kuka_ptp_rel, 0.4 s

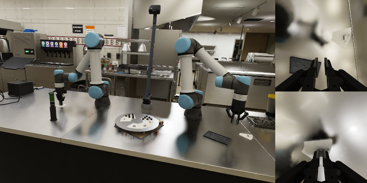R joints -84 3 142 145 90 -58, 226 -754 28, 0 0 -100, -45 -89 0, 7. L joints -61 -10 137 127 89 -79, 341 649 107, 0 0 -100, 30 95 0, 18. Camera 1476 230 532, -95 -21 -25, -23 97 5

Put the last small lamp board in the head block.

R: GRIP(6.1)
L: PTP_REL {A1 -8.22, A2 8.10, A3 -4.89, A4 3.14, A5 -0.01, A6 -0.98}
